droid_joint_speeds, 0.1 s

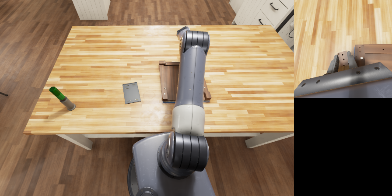R joints 20 75 37 -35 58 81, 674 -344 805, 4 -53 -85, -100 -8 0, 28. Torso joints 471. Base. Camera 8 138 1481, 50 -11 -86, -22 -98 0

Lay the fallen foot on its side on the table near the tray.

[0.00, -0.01, 0.01, 0.00, 0.00, 0.00, 0.83, 0.000, 0.000, 0.000, 0.00]
